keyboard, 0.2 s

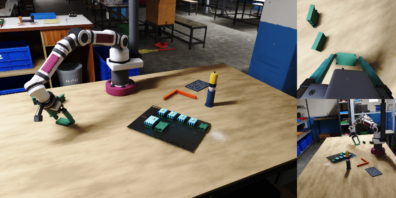R -365 598 914, 17 87 47, 94 0 -35, 80. Camera 621, 1 47 88, 100 -2 0

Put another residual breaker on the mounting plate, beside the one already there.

> f4 w2
